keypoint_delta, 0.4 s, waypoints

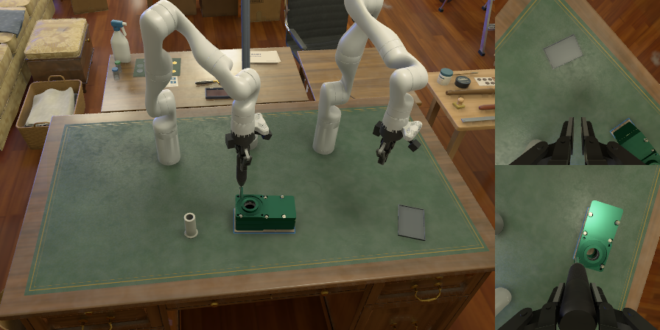R 9 1080 1090, 0 100 0, 29 0 -96, 36. L 481 1058 1098, 0 100 0, -61 0 -79, 10. Camera 1349, 2 71 70, 100 -2 0

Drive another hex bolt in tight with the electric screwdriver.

R500501502510500464489500532 L501500499498501501498501502
